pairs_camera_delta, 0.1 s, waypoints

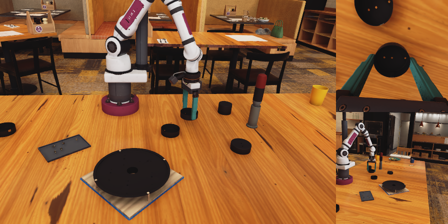R 87 1 1057, -2 90 44, -37 -42 83, 72. Camera 519, 4 -90 -44

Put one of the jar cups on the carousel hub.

position x=-40 y=+16 z=-59 rotation rx=-1.4 ry=+27.7 rz=+14.5 grip=-10
